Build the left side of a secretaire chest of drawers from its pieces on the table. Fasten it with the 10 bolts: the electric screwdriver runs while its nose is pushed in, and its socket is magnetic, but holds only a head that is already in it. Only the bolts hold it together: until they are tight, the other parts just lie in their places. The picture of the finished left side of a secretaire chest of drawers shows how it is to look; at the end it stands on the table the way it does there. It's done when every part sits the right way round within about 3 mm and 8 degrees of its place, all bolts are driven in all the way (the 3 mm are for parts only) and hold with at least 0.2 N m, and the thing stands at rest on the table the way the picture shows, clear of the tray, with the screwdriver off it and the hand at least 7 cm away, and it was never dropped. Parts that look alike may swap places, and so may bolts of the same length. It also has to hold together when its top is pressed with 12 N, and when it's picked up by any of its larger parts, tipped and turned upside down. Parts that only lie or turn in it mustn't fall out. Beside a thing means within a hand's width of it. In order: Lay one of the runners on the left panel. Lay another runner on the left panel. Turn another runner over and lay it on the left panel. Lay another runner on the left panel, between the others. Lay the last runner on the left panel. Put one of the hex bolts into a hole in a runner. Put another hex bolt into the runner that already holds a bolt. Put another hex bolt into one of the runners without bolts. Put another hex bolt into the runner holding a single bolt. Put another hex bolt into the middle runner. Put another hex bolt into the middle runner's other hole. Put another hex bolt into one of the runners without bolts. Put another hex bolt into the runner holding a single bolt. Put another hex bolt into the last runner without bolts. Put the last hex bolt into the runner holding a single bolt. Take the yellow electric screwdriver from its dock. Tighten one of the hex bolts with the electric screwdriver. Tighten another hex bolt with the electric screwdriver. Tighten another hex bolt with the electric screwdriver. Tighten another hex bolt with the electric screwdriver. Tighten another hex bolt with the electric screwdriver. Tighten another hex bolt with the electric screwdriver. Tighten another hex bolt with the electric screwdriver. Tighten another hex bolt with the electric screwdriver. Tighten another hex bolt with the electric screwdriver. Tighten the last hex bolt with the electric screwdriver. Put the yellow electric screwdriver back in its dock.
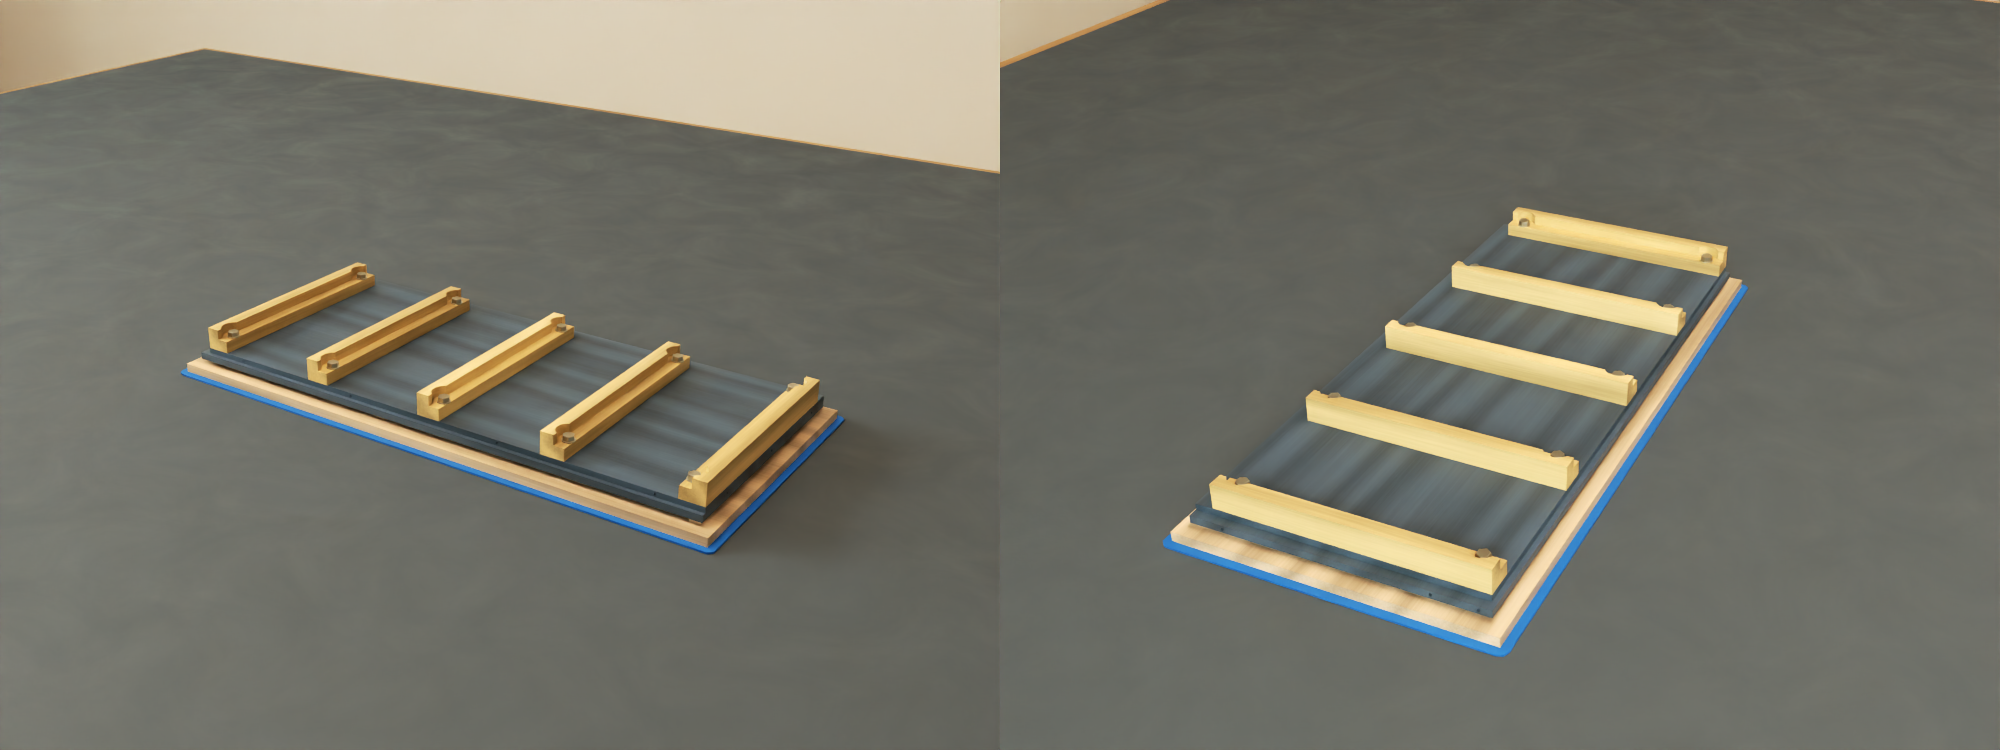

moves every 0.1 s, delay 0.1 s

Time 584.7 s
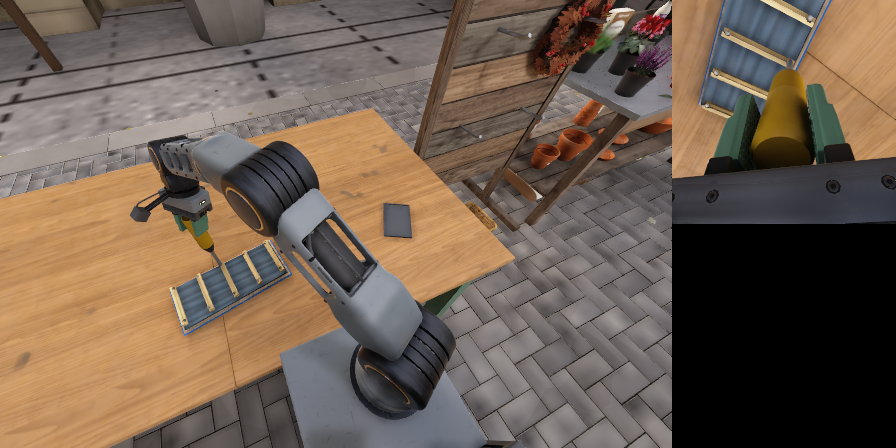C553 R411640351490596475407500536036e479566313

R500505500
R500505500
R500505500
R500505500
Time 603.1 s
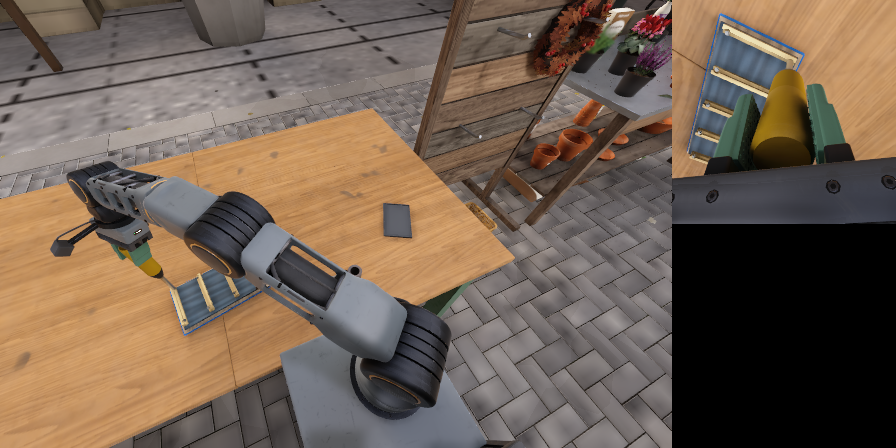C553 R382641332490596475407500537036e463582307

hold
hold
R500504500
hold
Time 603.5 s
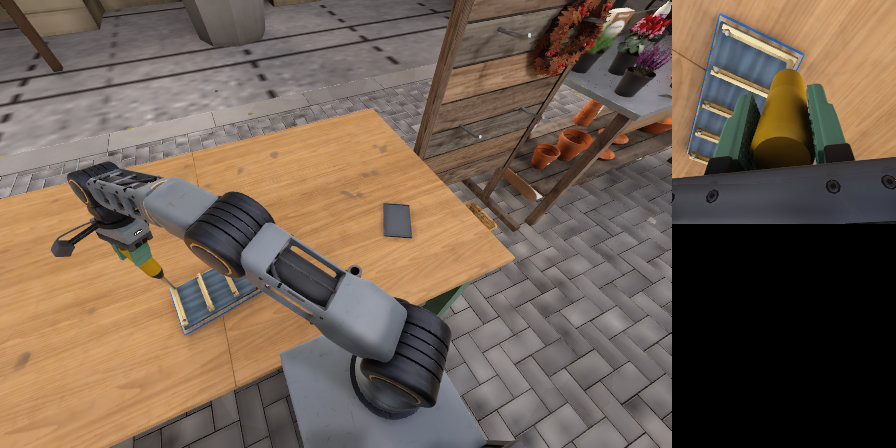C553 R382642332490596475407500537036e463582307

hold
hold
hold
hold
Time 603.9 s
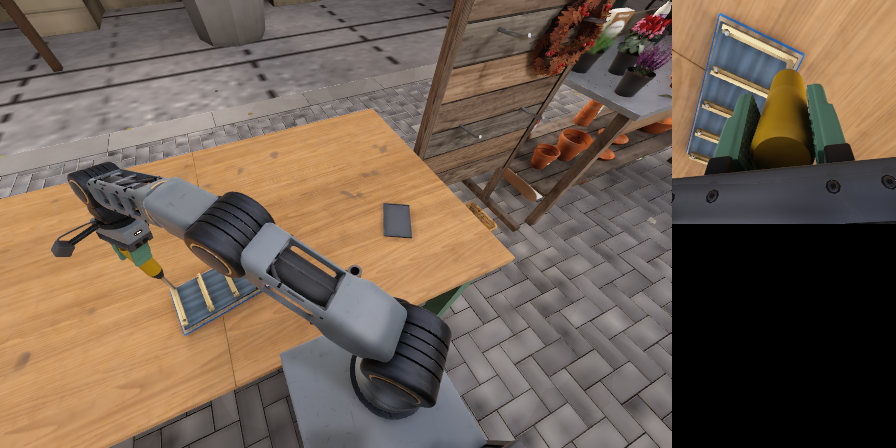C553 R382642332490596475407500537036e463582307

R500504500
hold
hold
hold
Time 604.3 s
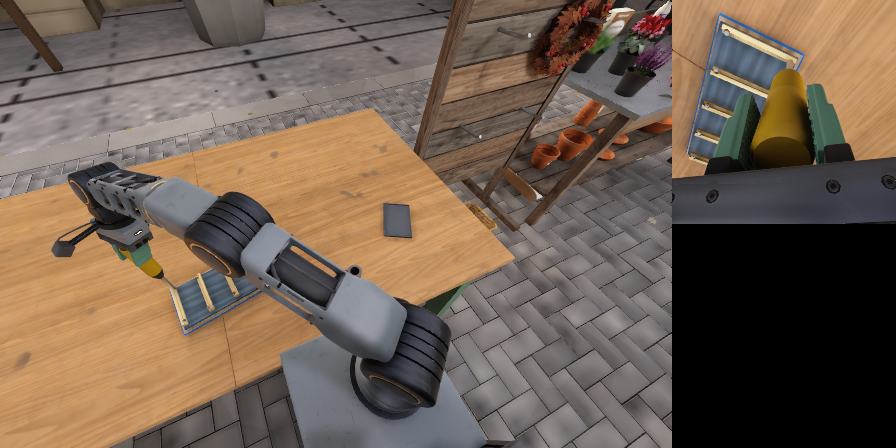C553 R382642332490596475407500537036e463582307

hold
hold
R500504500
hold
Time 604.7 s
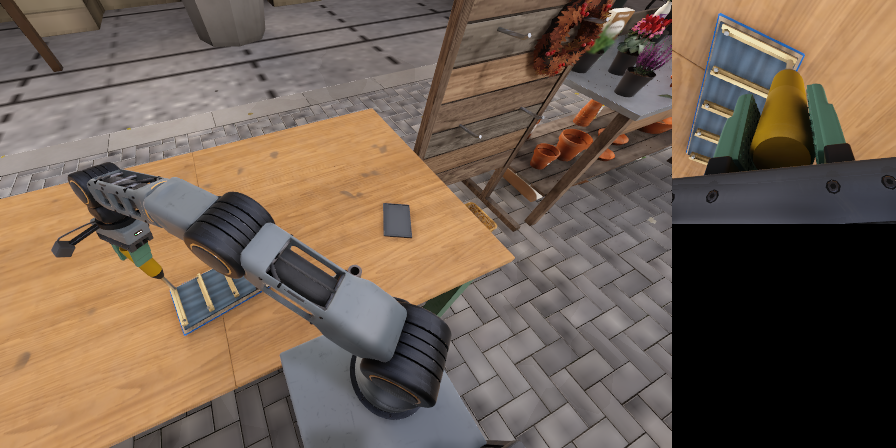C553 R382642332490596475407500537036e463582307

hold
hold
hold
hold
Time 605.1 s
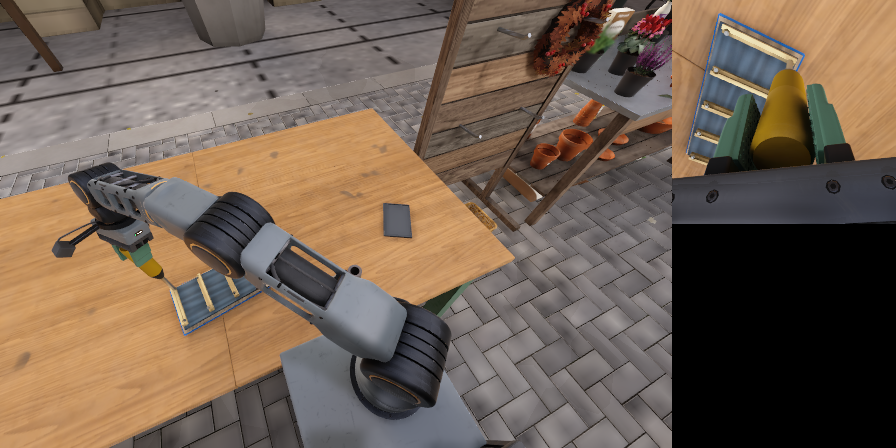C553 R382642332490596475407500537036e463582307

R500504500
hold
hold
hold
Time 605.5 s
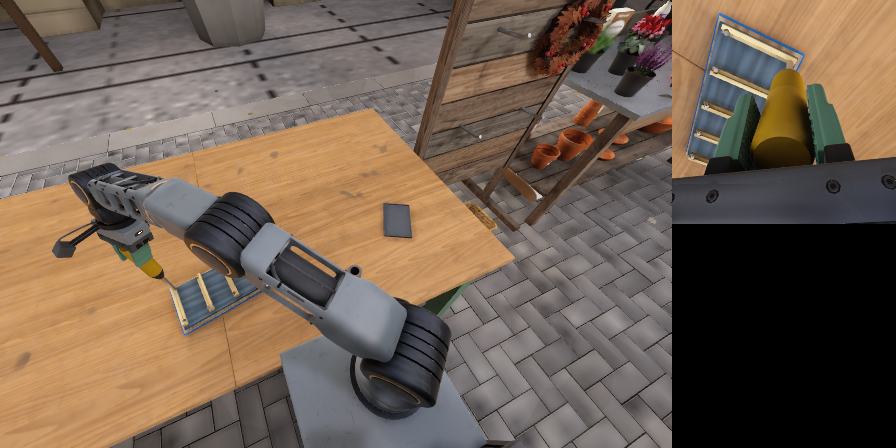C553 R382643332490596475407500537036e462583307

hold
hold
hold
hold
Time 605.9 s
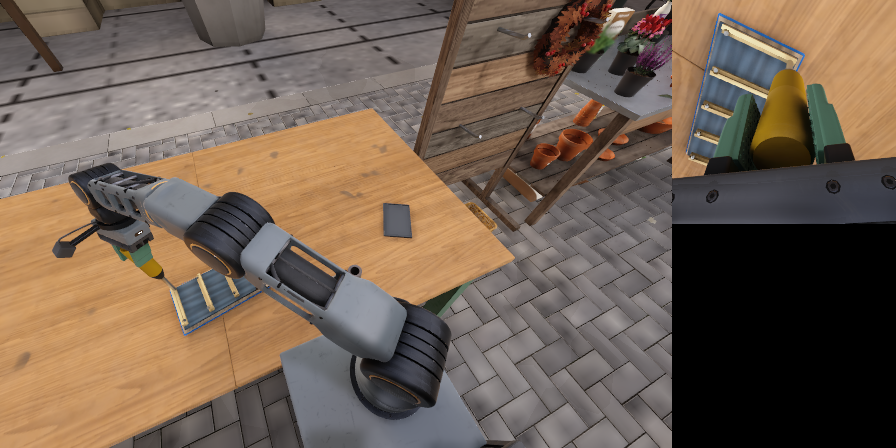C553 R382643332490596475407500537036e463583307

hold
hold
hold
hold
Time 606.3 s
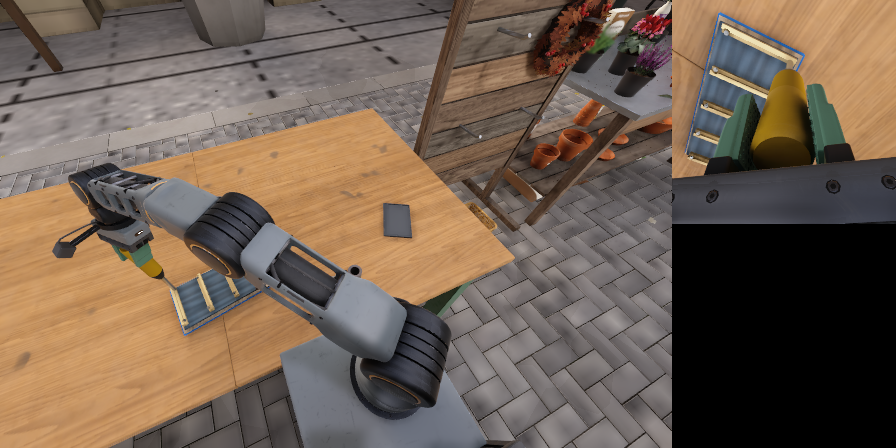C553 R382643332490596475407500536036e462583307

hold
hold
hold
hold
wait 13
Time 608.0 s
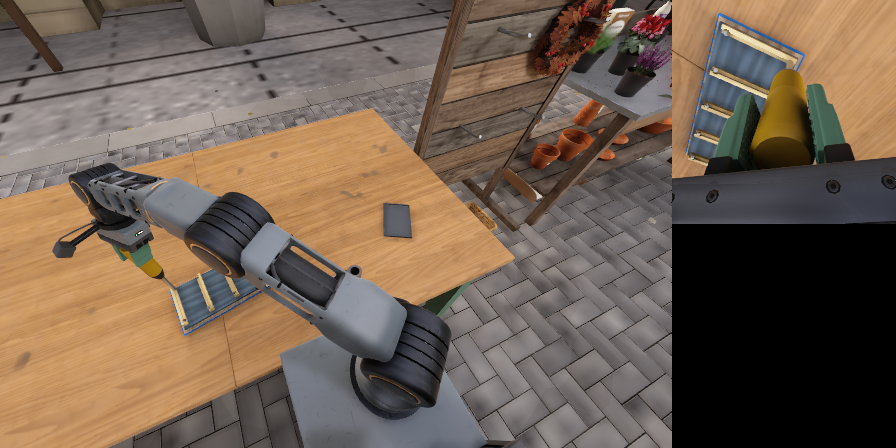C553 R382643332490596475407500537036e463583307

hold
hold
hold
hold
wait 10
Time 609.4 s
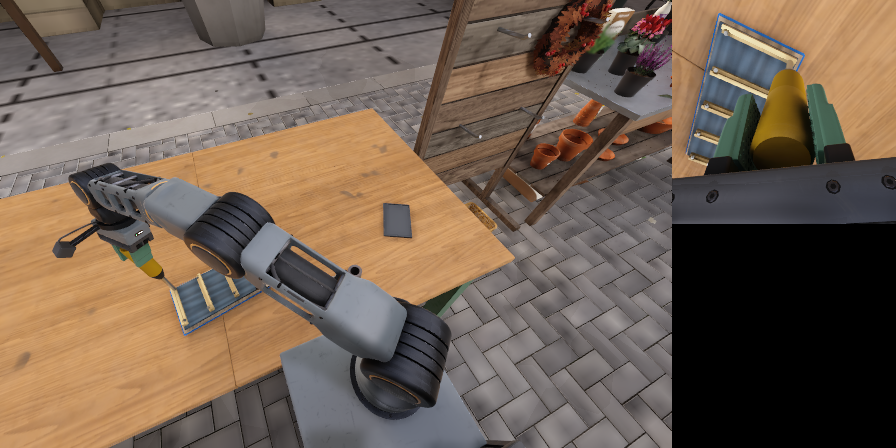C553 R382643332490596475407500537036e463583307

hold
hold
hold
hold
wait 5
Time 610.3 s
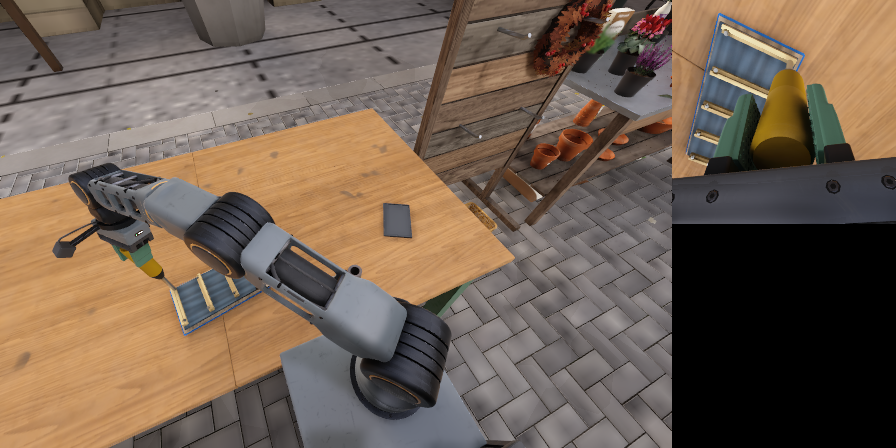C553 R382643332490596475407500537036e463583307

hold
hold
R500501500
R500496500
R501491498
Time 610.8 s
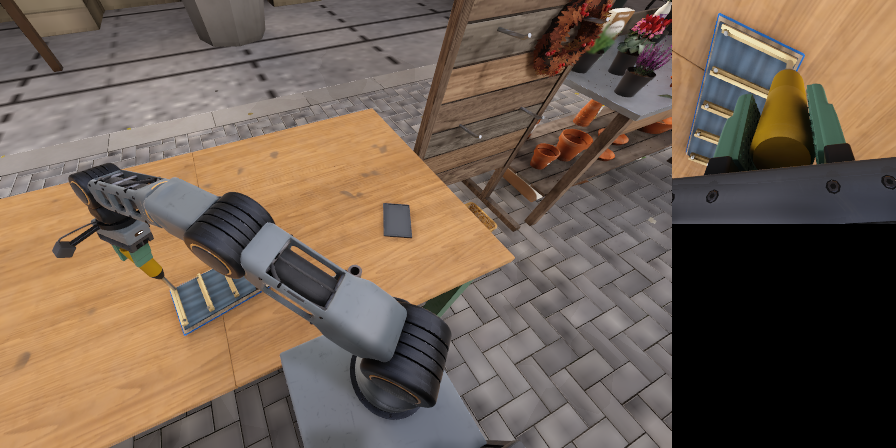C553 R382642332490596475407500537036e463583307

R504485494
R510482485
R516490475
R522496467500499500500
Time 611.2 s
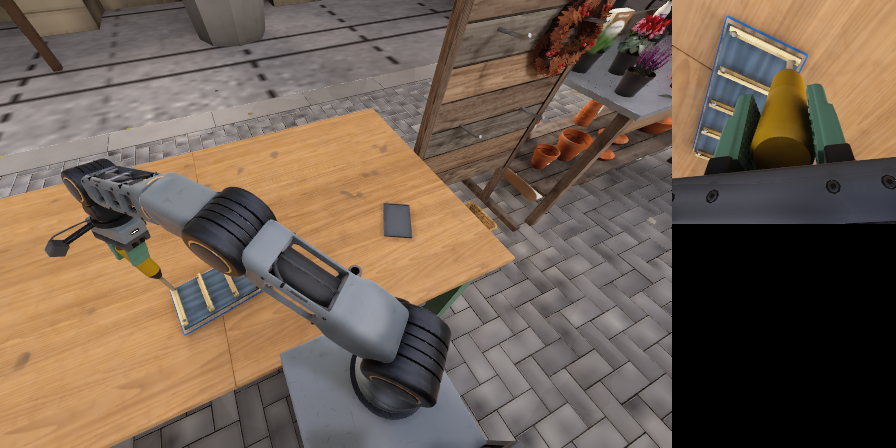C553 R384638329490596475407500537036e465577305

R527497462
R526498464
R521500471
R514503481500500499500
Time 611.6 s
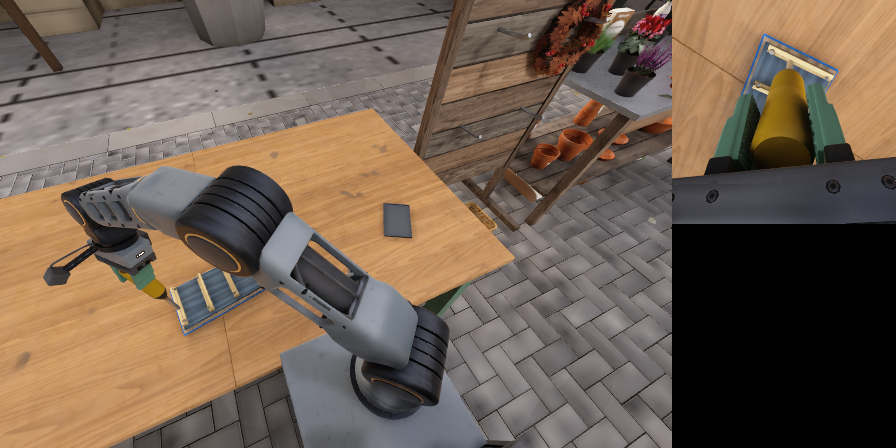C553 R394637314490596475407499536036e473561297

R507503491
R502502497
hold
hold
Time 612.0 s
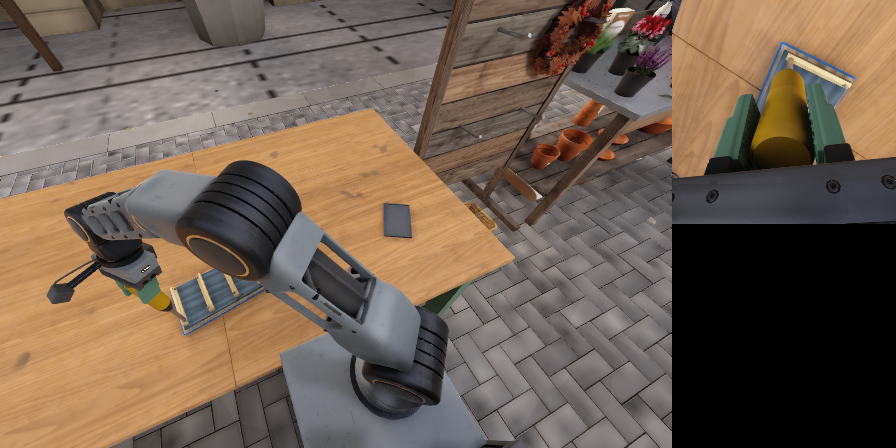C553 R398639309491597476407500536036e476558294

hold
hold
hold
R500499500
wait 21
R500500500
hold
R500501500
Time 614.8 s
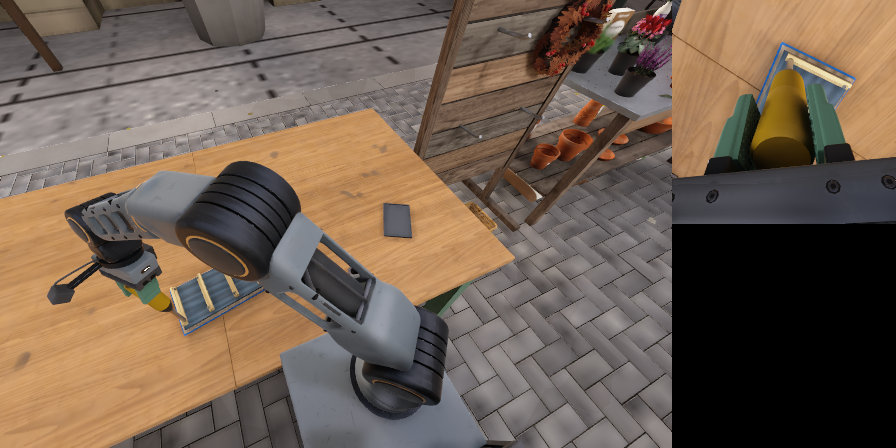C553 R398639309491597476407500536036e476558294

R501501500
R501502501
R500501501
R500502500
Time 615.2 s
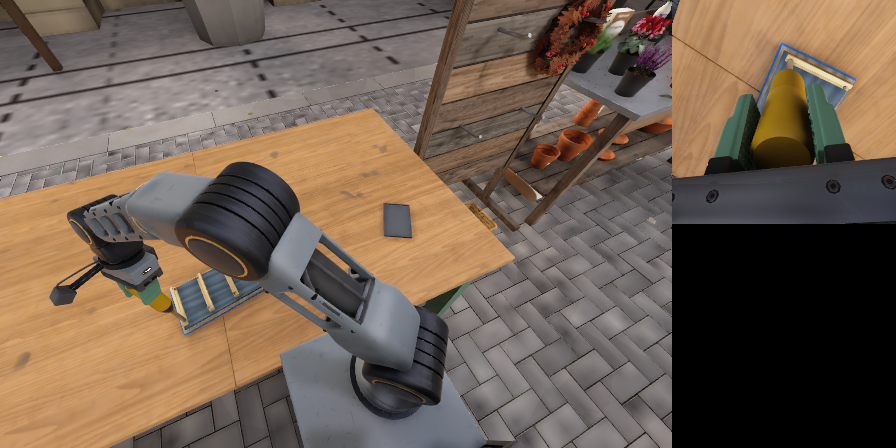C553 R398640309491596476407500536036e476558294

R501502500
R501503500
R500504500
R500504500
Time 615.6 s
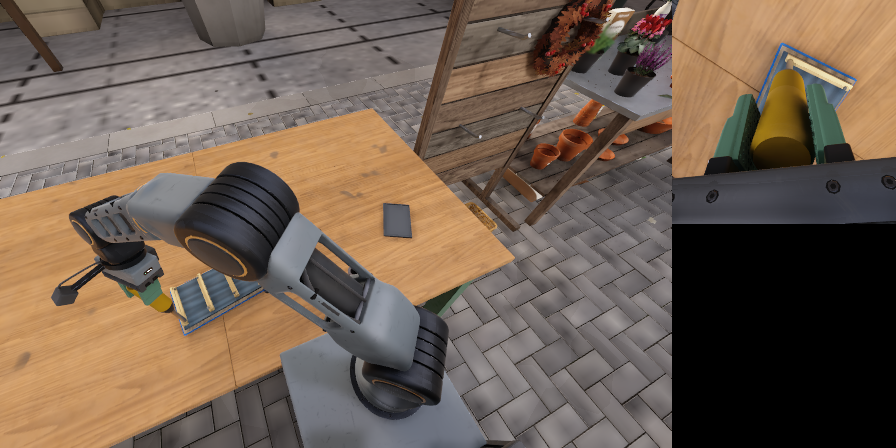C553 R398641309490596475407500536036e475558294

hold
hold
hold
hold
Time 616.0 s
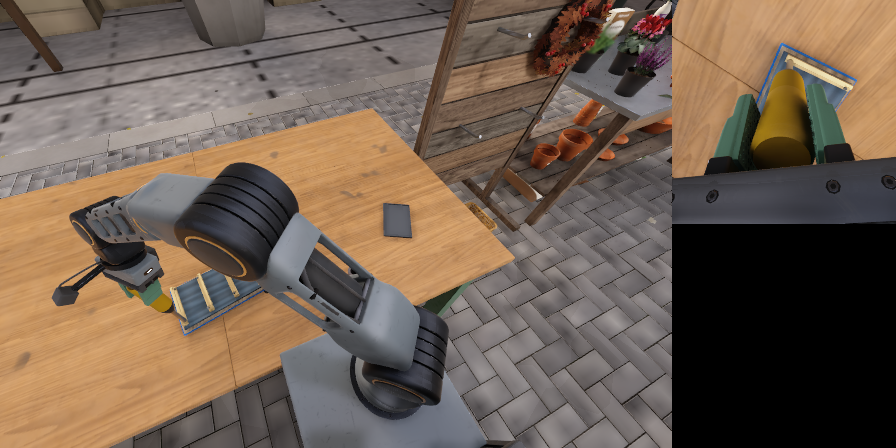C553 R398641309490596475407500536036e475559294

hold
R500503500
R500504500
hold
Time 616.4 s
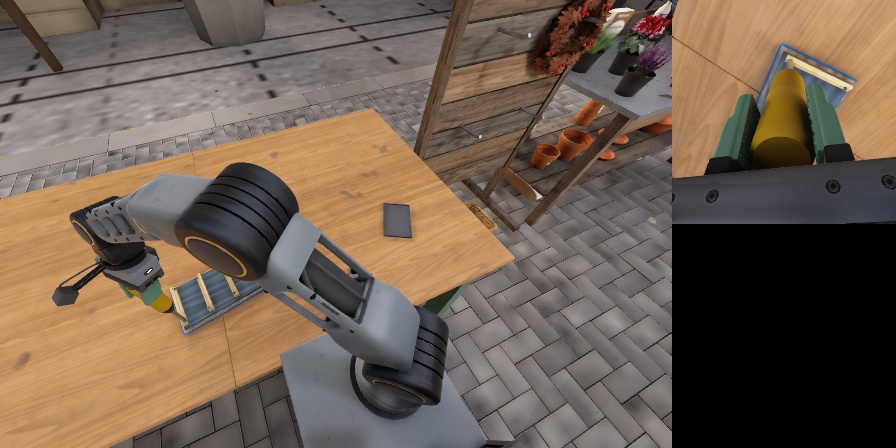C553 R398641309490596475407500536036e475559294

hold
hold
hold
hold
